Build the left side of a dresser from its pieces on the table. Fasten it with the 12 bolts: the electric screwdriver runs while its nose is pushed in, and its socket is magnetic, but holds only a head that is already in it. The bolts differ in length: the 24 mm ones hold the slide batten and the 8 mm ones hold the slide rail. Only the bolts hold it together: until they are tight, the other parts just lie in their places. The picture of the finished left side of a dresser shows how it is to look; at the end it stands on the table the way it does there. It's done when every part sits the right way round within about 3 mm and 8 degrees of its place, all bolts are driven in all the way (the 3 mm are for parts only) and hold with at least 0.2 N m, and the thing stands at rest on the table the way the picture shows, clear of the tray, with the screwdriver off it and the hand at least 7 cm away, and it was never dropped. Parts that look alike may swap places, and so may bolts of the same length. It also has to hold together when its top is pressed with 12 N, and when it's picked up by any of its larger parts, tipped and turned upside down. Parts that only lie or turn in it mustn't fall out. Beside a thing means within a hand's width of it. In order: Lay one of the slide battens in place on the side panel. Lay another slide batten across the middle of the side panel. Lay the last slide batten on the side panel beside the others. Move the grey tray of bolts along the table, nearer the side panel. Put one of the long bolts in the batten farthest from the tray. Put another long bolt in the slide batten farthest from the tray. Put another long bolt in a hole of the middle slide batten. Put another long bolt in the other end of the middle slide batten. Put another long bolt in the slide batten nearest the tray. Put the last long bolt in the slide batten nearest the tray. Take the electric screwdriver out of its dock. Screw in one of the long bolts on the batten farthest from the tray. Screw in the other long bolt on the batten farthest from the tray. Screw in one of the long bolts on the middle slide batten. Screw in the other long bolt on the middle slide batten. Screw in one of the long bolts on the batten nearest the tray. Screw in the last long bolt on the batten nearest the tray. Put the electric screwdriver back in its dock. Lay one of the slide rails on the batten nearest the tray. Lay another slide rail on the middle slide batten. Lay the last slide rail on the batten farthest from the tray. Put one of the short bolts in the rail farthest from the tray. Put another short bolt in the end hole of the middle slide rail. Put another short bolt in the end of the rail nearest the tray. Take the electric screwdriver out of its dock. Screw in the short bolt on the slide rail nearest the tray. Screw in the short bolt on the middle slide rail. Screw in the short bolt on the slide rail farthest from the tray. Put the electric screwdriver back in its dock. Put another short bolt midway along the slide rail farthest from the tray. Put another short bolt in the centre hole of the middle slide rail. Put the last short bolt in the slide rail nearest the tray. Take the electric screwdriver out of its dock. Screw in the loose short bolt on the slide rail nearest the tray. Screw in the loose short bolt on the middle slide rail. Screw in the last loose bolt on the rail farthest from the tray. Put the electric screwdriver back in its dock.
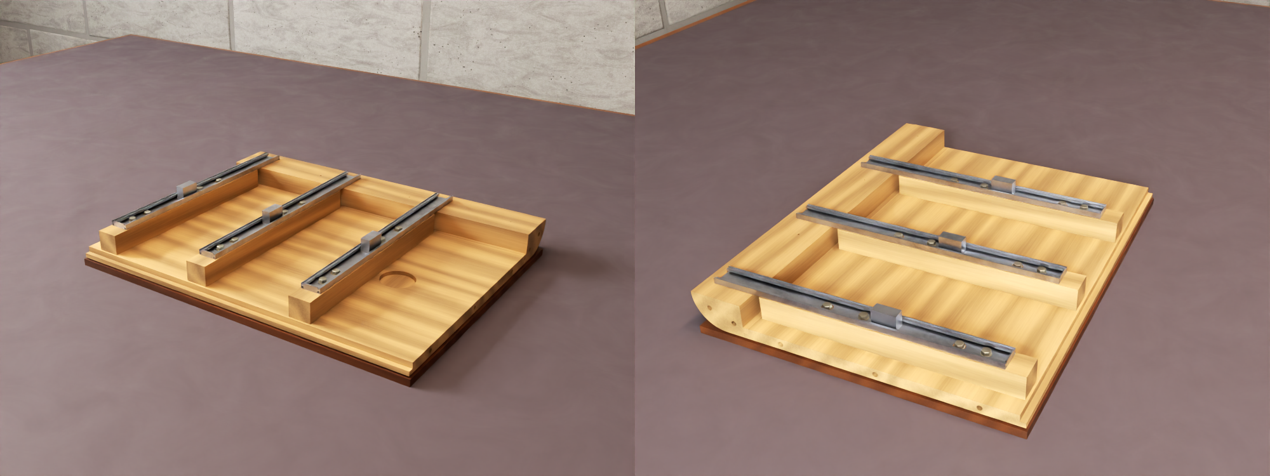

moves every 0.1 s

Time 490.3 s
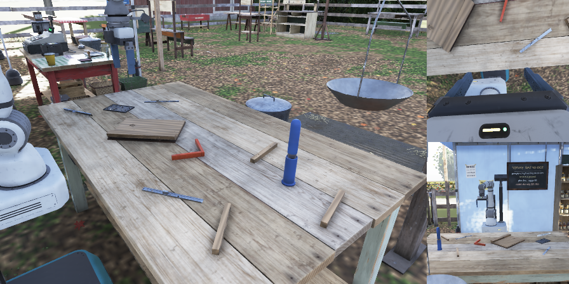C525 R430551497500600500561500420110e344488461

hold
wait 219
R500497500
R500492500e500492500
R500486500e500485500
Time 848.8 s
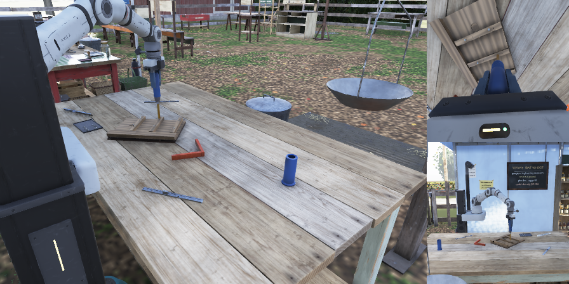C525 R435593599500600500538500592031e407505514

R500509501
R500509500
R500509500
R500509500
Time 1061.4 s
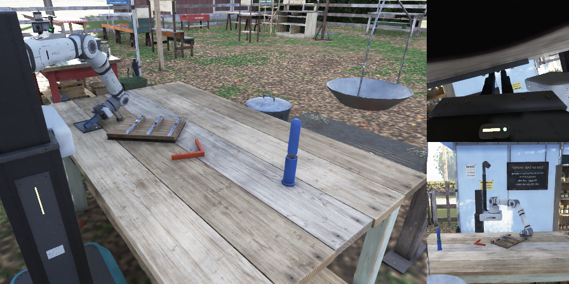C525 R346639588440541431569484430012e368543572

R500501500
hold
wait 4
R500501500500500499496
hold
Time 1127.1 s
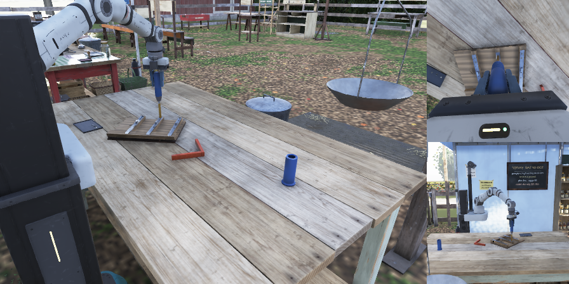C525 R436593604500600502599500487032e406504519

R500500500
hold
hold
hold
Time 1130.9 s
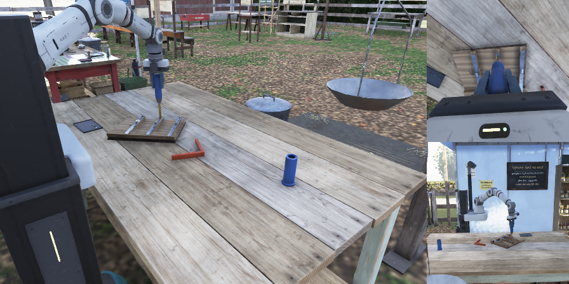C525 R436595604500600502599500487032e406506520

hold
hold
hold
hold
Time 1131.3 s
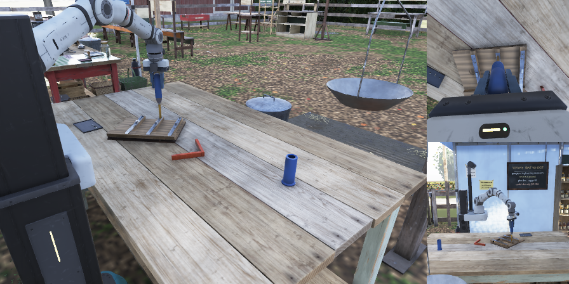C525 R436595604500600502599500487032e406506520

hold
hold
R500506500
R500504500
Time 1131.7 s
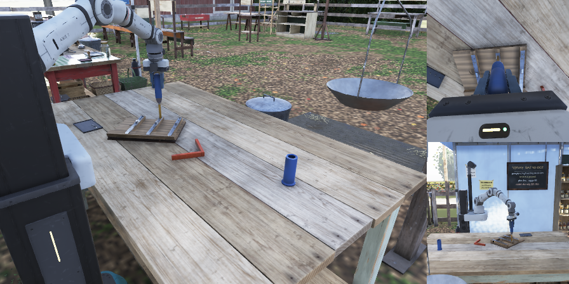C525 R436595604500600502599500487032e406506520

R500501500
R500498499
R500499499
hold
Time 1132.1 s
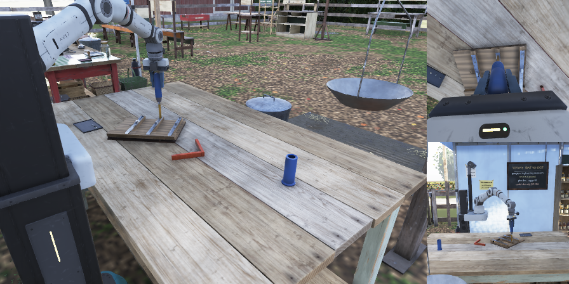C525 R436594604500600503599500487032e406505520

R500501500
hold
hold
hold
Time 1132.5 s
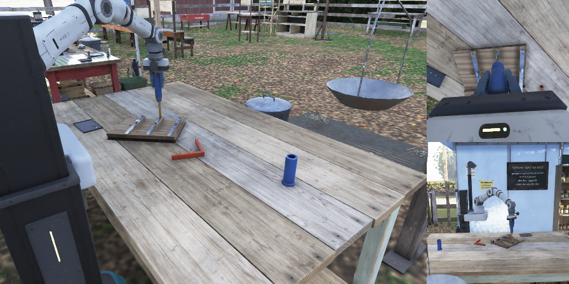C525 R436594604500600502599500487032e406505520

hold
hold
hold
hold
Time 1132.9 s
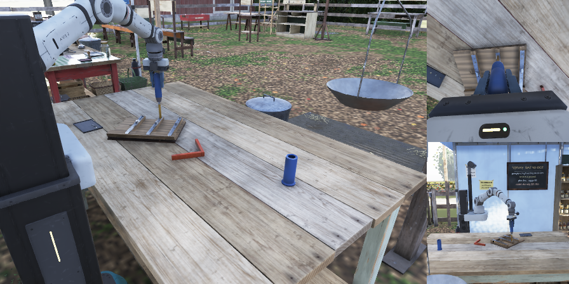C525 R436594604500600503599500487032e406505520

hold
hold
hold
hold
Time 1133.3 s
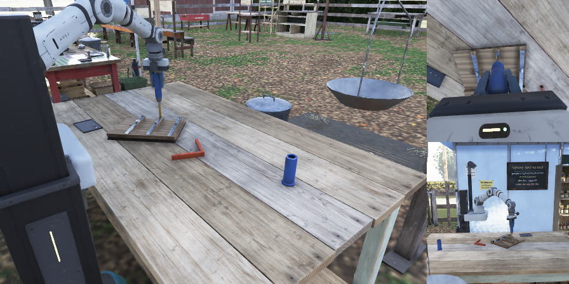C525 R436594604500600503599500487032e406505520

hold
hold
hold
hold
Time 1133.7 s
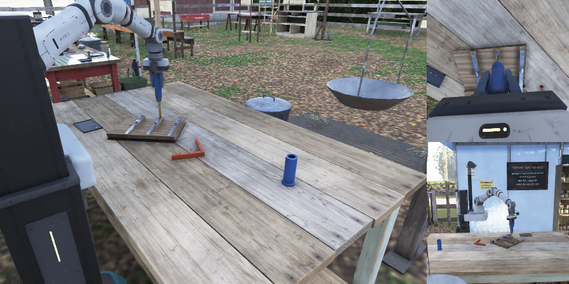C525 R436594604500600503599500487032e406505520

hold
hold
hold
hold
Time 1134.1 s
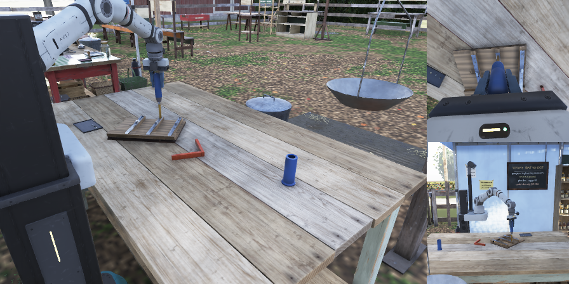C525 R436594604500600503599500487032e406505520

hold
hold
hold
hold
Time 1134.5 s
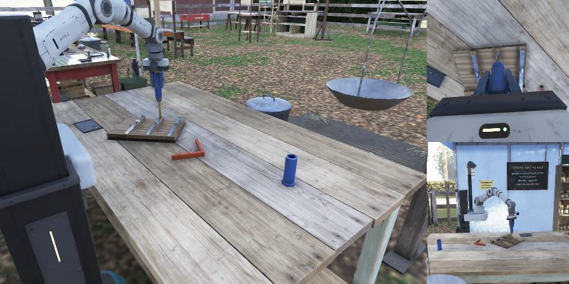C525 R436594604500600503599500487032e406505520

hold
hold
hold
hold
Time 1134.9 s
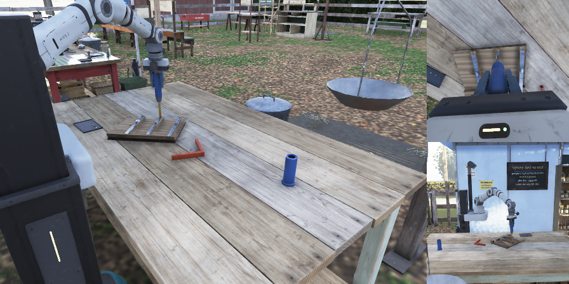C525 R436594604500600503599500487032e406505520

hold
hold
hold
hold
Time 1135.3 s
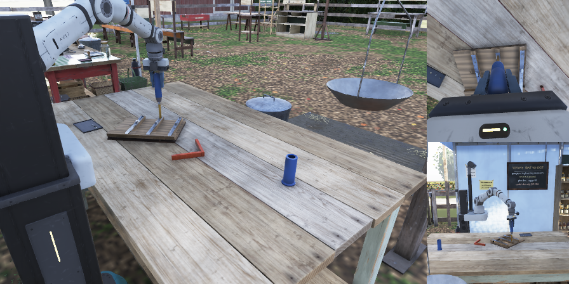C525 R436594604500600503599500487032e406505520

hold
hold
hold
hold
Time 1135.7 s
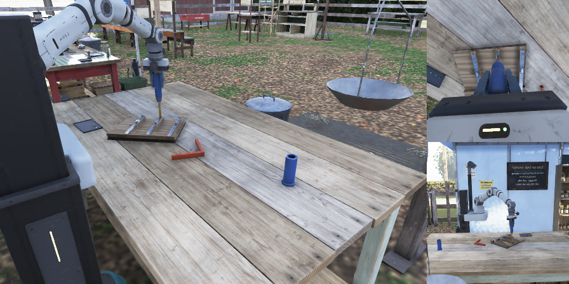C525 R436594604500600503599500487032e406505520

hold
R500500500
R499499499
R499497499
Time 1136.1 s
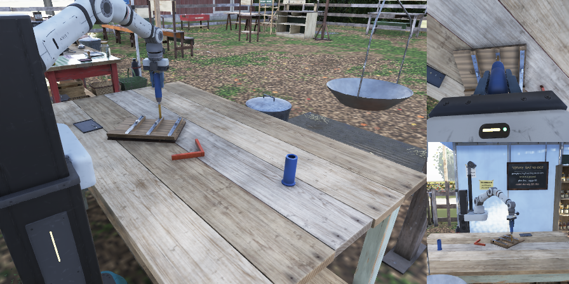C525 R436594604500600503599500487032e405505520

R499496500
R500494500
R500493500
R500491499
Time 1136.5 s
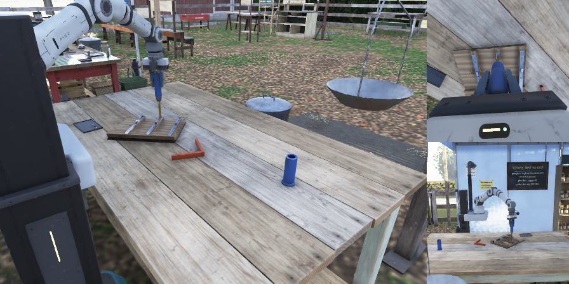C525 R436593604500600502599500487032e405504519

R500492500
R501490500
R501488500
R504490500
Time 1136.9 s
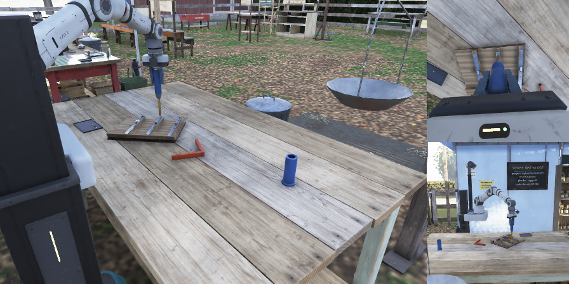C525 R436589604500600502599500487032e405503519

R508493500
R516493499
R523491499
R532491499
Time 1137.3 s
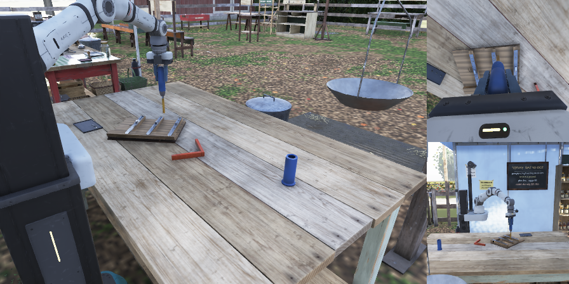C525 R442586604500600502599500487032e408505519

R537494500
R536498499
R530501499
R520502499
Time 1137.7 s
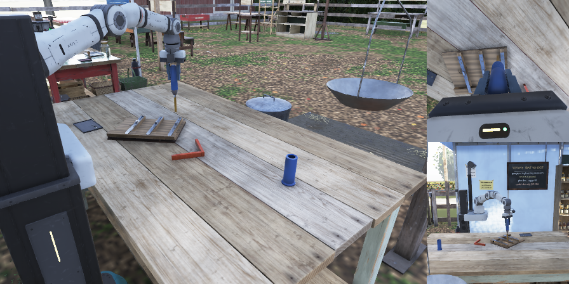C525 R457585603500600502599501487032e416516519

R511502500
R505500500
hold
hold
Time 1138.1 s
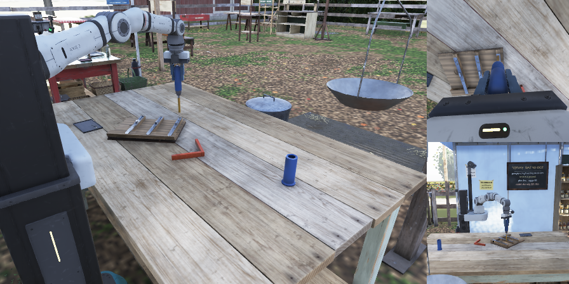C525 R460586603500600502599500487032e418520519

hold
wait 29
R500499499
R500501498
R500503497
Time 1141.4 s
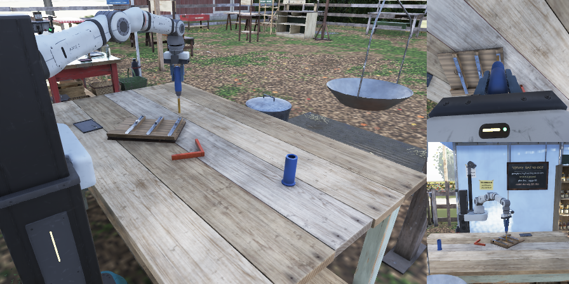C525 R460587603500600502599500487032e418519519

R500506496
R500508496
R500507496
R500505497
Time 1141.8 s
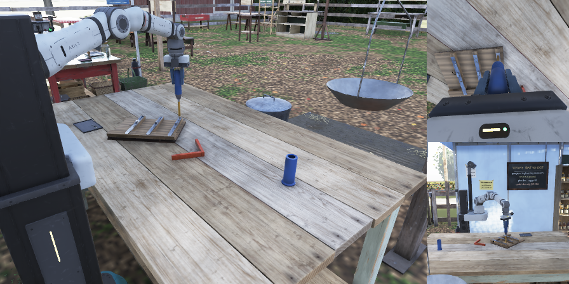C525 R460590601500600502599500487032e418517519

R501503498
R500504499
R500503500
R500502500
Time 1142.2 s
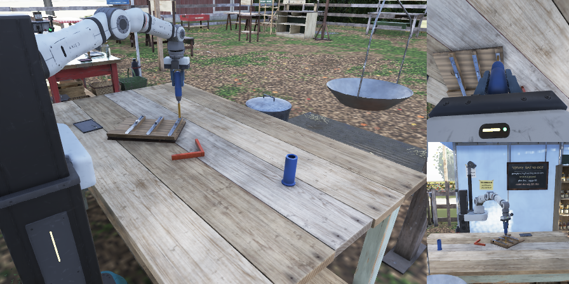C525 R460592601500600502599500487032e418517519

R500502500
R500502499
R500501500
R500501500
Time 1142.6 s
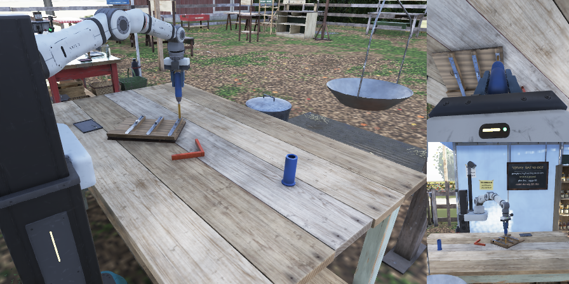C525 R460593601500600502599500487032e418518519

hold
hold
hold
hold
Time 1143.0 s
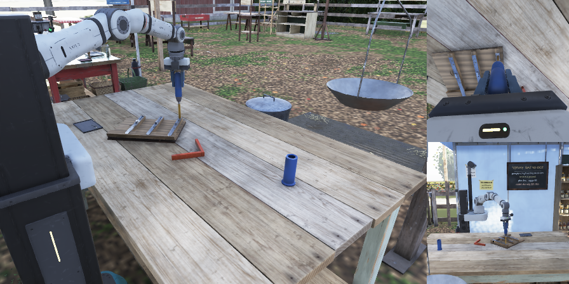C525 R460593601500600502599500487032e418518519

hold
hold
hold
hold
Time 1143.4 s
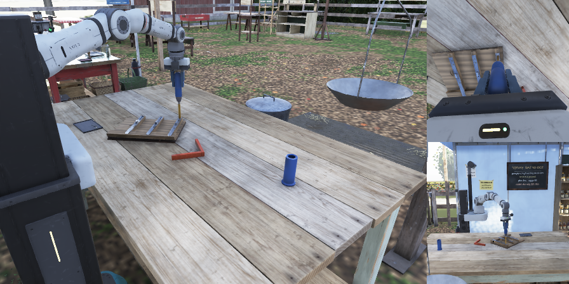C525 R460593601500600502599500487032e418518519

R499500499
R499499498
R499499498
R499498498
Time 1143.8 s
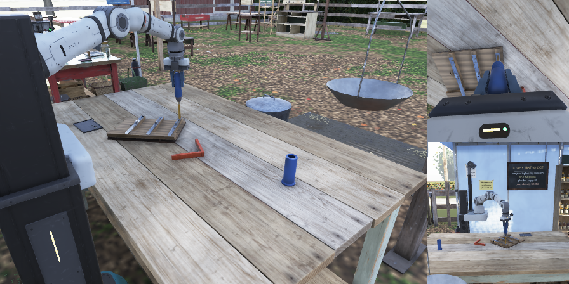C525 R460593601500600503599500487032e418516518

hold
R499499499
hold
R499499500500502500500
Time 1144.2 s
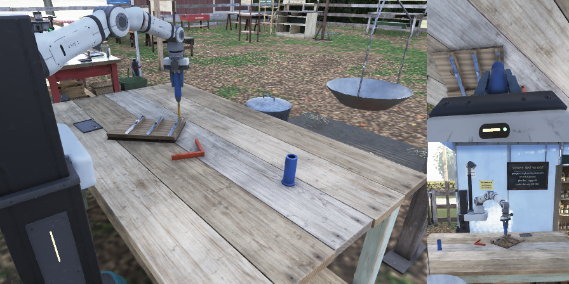C525 R460593600500600502599500487032e418515518

R500499500500512501500
R500499500500521501500
R501500500500525500500
R500499500500525500500
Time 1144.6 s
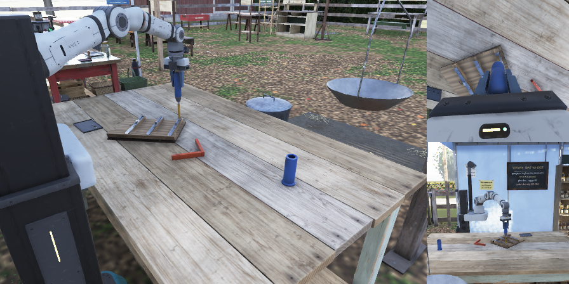C525 R460593601501600502590500457032e418515518

R500499499500525500500
R500499499500525500500
R500499499500526500500
R500499500500526500500
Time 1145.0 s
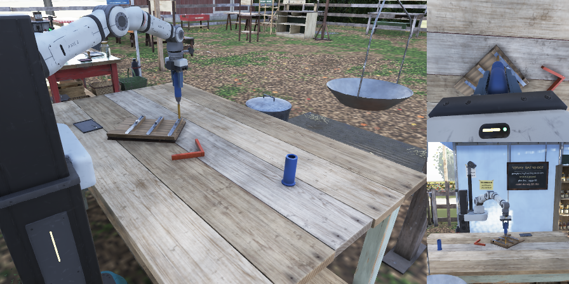C525 R460593600502600502568500426032e418515518

R500499500500525500500
R500499499500525500500
R500499499500525501500
R500499499500523501500
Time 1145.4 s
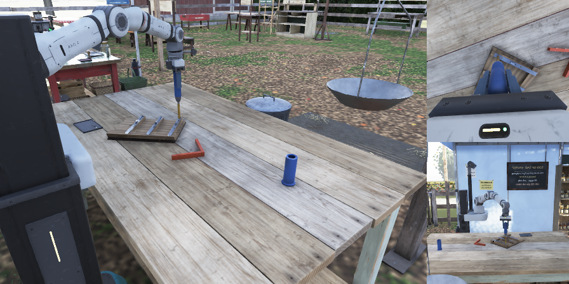C525 R460593600502600501536500407032e417515518

R500500500500514500500
R500500500
R500501500
hold
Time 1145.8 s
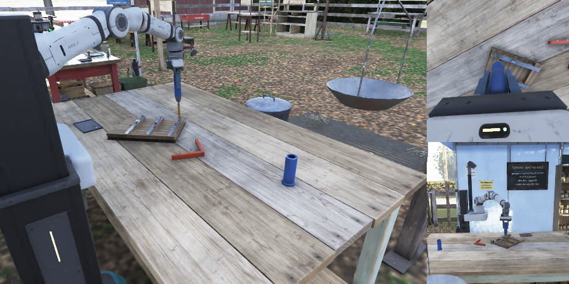C525 R460593600503600501528500404032e417516519

hold
hold
hold
hold
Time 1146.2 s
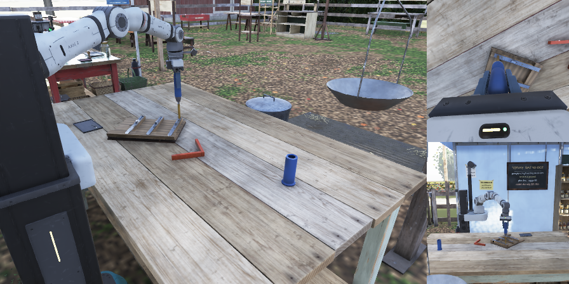C525 R460593600503600501528500404032e417516519

hold
hold
hold
hold
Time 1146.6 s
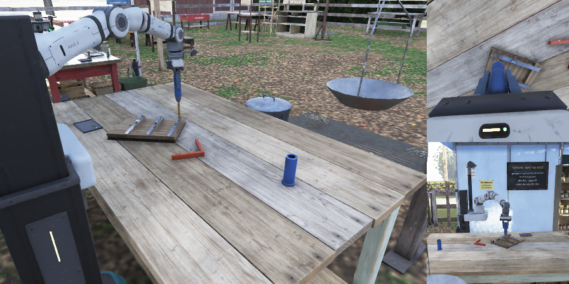C525 R460593600503600501528500404032e417516519

hold
R500503500
R500506500
R500508500
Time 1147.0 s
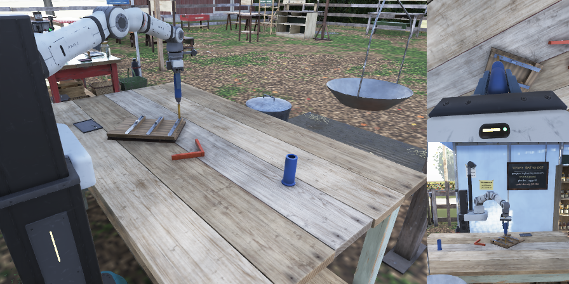C525 R460593600503600501528500404032e417516519

R500510500
R500510500
hold
hold
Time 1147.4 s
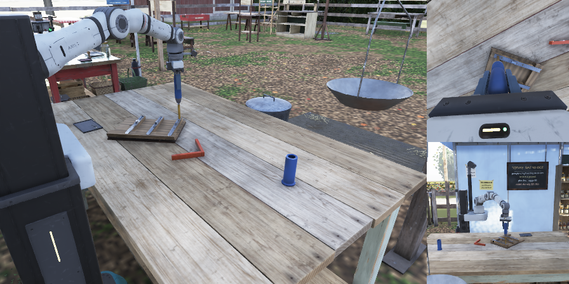C525 R460594600502600501528500404032e418517519

R500508500
hold
R500509500
hold
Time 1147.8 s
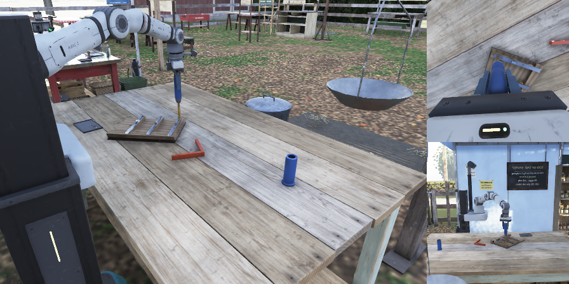C525 R460594600503600501528500404032e418517519

hold
hold
hold
R500509500
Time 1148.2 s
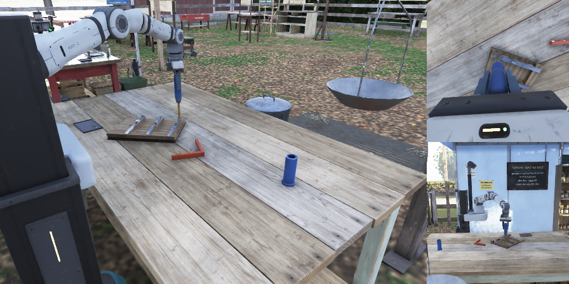C525 R460595600503600501528500404032e418517519

hold
hold
hold
R500509500
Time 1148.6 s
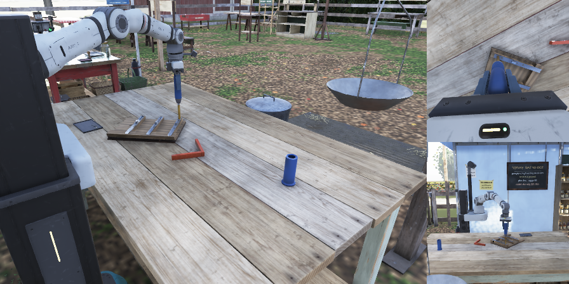C525 R460595600503600501528500404032e418517519

hold
R500509500
hold
hold
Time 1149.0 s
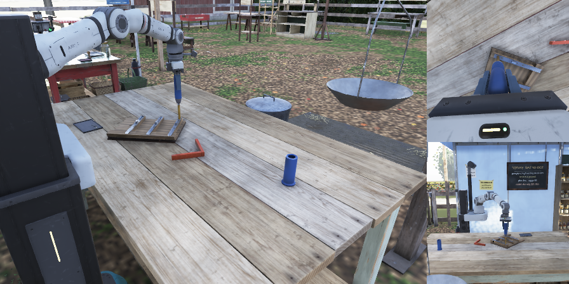C525 R460595600503600501528500404032e418517519

R500509500
hold
hold
hold
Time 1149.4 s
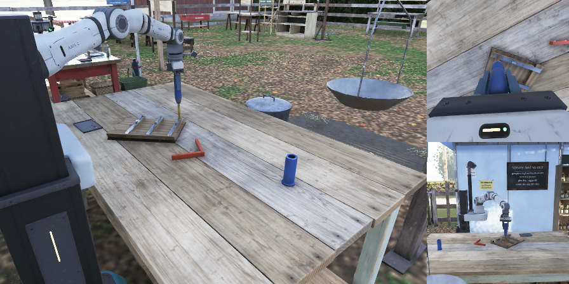C525 R460595600503600501529500404032e418517519

hold
hold
hold
hold
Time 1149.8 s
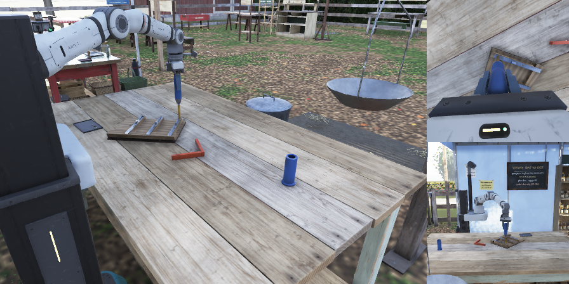C525 R460595600503600501529500404032e418517519

hold
hold
hold
R500507500
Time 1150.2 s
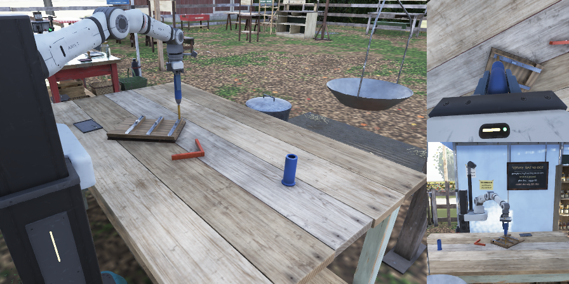C525 R460595600503600501529500404032e418517519

R500505500
R500502500
R500499500
R500499500
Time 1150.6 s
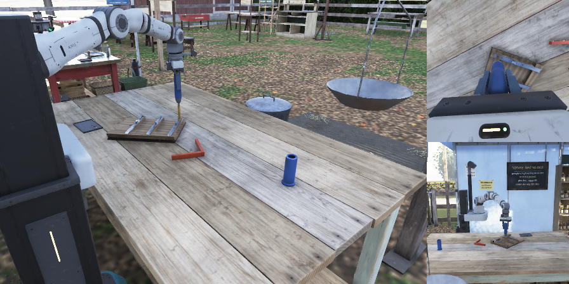C525 R460594600503600501529500404032e418516519

R500500500
hold
hold
hold
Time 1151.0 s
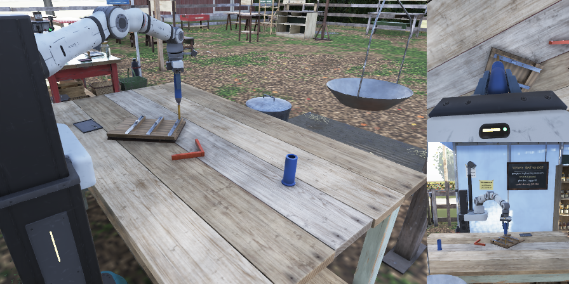C525 R460594600503600501529500404032e418516519

hold
hold
hold
hold
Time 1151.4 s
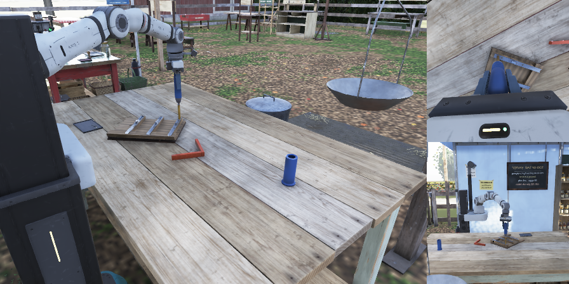C525 R460594600503600501529500404032e418516519

hold
hold
hold
hold
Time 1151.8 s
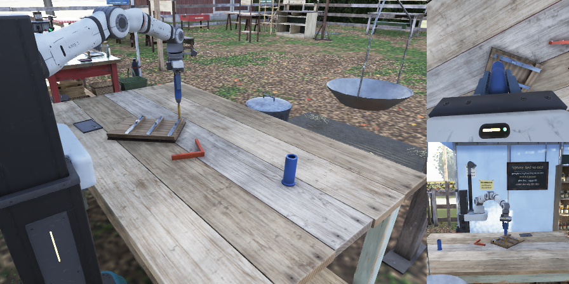C525 R460594600503600501529500404032e418516519

hold
hold
hold
hold
